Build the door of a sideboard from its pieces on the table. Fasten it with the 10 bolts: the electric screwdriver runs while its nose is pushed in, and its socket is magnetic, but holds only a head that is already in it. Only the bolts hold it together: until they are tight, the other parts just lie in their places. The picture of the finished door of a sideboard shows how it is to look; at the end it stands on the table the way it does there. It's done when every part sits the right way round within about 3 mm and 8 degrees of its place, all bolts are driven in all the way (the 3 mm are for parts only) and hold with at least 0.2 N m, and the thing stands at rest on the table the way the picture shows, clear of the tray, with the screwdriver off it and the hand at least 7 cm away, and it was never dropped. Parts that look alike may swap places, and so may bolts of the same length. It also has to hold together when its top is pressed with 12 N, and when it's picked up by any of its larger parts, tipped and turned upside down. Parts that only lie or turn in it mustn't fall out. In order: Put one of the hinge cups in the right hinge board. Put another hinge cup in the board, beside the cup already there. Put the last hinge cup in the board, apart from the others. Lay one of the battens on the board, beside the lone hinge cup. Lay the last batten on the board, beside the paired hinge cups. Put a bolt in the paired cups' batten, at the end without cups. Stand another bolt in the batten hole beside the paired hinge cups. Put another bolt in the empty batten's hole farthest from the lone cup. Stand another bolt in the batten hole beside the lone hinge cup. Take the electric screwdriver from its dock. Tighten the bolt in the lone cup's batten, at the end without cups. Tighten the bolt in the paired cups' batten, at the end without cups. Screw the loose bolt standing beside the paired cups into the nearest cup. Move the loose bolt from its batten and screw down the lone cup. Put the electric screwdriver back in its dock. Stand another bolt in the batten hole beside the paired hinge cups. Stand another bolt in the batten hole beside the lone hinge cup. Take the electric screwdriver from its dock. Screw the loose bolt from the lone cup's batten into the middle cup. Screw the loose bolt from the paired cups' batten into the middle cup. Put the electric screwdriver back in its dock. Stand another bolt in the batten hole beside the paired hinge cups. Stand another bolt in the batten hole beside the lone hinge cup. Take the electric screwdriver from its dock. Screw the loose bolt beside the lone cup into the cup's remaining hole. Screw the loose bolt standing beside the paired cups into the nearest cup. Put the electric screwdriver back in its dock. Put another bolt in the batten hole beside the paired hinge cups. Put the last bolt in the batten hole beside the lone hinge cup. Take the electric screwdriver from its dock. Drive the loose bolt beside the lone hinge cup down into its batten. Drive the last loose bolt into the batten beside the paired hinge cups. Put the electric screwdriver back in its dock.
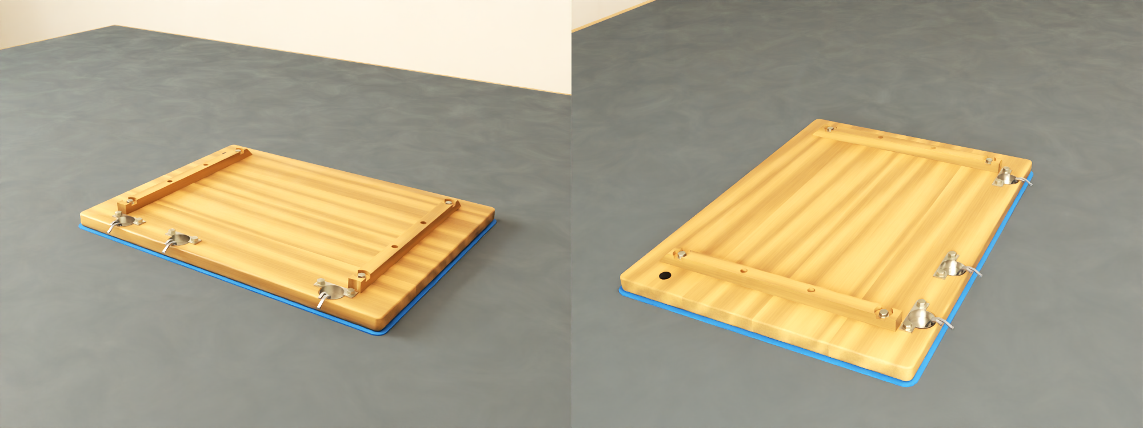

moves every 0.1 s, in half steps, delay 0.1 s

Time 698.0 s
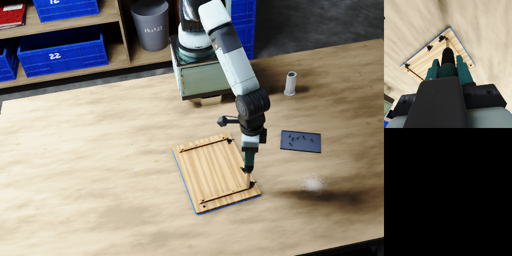C545 R530750460500600501485501401036e500643519

R500502500500500500500
R500500500500478500500
R500498500500448500500
R500498500500432500500
